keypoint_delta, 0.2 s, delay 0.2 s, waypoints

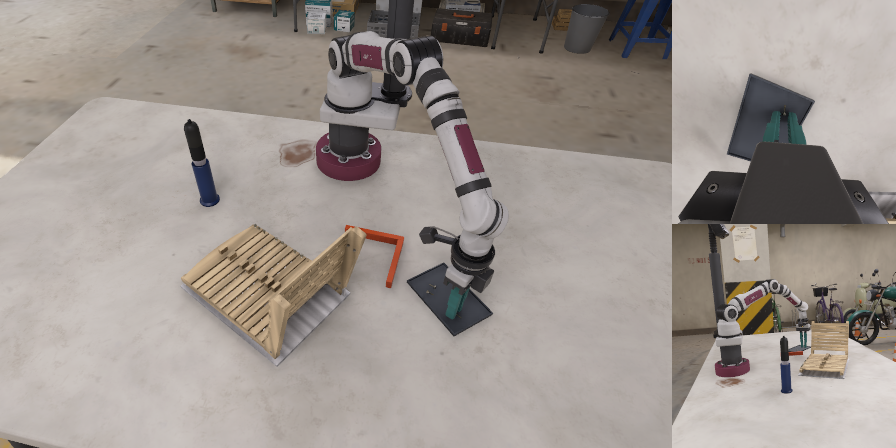R 220 746 525, -1 100 1, -67 0 -74, 11. Camera 765, 0 70 71, 100 1 0

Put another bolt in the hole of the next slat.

R499497499500500500500500500
